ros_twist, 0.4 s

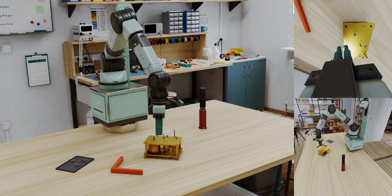R 498 -79 128, -2 -3 -100, -79 61 -1, 11. Camera 1736 -913 624, -82 52 -23, 54 84 -4

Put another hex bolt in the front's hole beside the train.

twist: {linear: {x: 0.000, y: 0.220, z: 0.014}, angular: {x: -0.56, y: 0.26, z: 0.98}}
gripper: {position: 0.000}
